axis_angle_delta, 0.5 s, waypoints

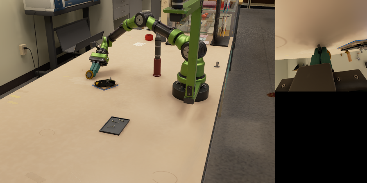R 538 -41 20, 7 77 -63, -99 10 1, 7. Camera -180 1260 576, 30 -86 -41, -94 -33 0

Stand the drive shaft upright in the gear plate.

position: 0.0 0.0 0.8; rotation: -0.38 -0.84 -0.38 0.1; gripper: 0.4
